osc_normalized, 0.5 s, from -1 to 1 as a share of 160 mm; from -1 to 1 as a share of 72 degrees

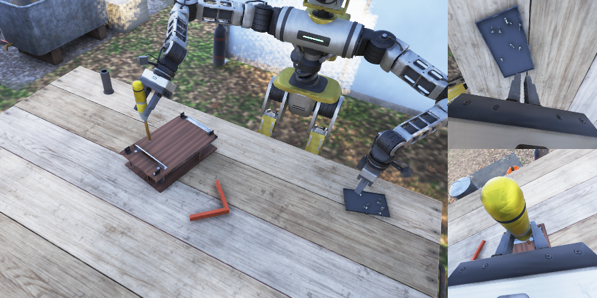R 617 -389 259, 74 -15 -66, -25 -97 -5, 33. L 430 324 85, 5 -7 -100, 97 -23 7, 9. Base. Camera 1273 182 921, -66 -28 -70, -44 90 6

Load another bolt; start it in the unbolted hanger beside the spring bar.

[0.047, -0.207, -0.168, -0.035, -0.013, -0.068, 0.57, -0.015, 0.187, -0.248, 0.049, 0.038, 0.202, 0.83, 0.000, 0.000, 0.000]
